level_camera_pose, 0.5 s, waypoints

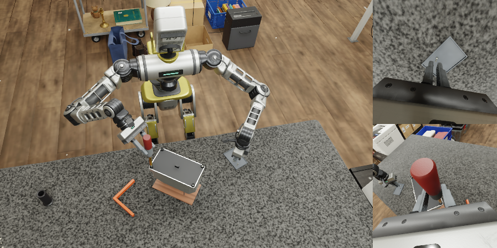R -127 966 613, 63 61 -48, -61 1 -80, 32. L 289 1264 753, -5 100 0, 44 2 90, 9. Base. Camera 1316, 2 79 61, 100 -3 0
R468742403563561452439501420032 L572816438495600500544502590009 B500500500

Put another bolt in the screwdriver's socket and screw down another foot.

R468741403563561453439501420000 L573822438500600500545500589010
